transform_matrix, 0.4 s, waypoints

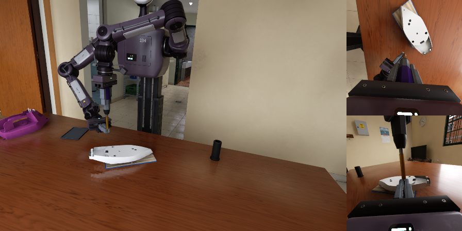R 437 -13 97, 59 81 -1, 81 -59 0, 3. L 443 -4 244, 0 0 -100, 100 -1 0, 29. Base. Camera 1191 495 493, -92 -22 -32, -26 96 8
right matrix: 0.001 0.807 0.590 0.437 0.009 -0.590 0.807 -0.013 1.000 0.004 -0.008 0.097; gripper: 0.003
left matrix: 0.011 1.000 0.001 0.443 1.000 -0.011 0.002 -0.004 0.002 0.001 -1.000 0.244; gripper: 0.029
base: 0.000 0.000 0.000

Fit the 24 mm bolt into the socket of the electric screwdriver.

right matrix: -0.002 0.809 0.588 0.437 0.007 -0.588 0.809 -0.012 1.000 0.006 -0.004 0.098; gripper: 0.005
left matrix: 0.013 1.000 0.004 0.443 1.000 -0.013 -0.002 -0.005 -0.002 0.004 -1.000 0.242; gripper: 0.000
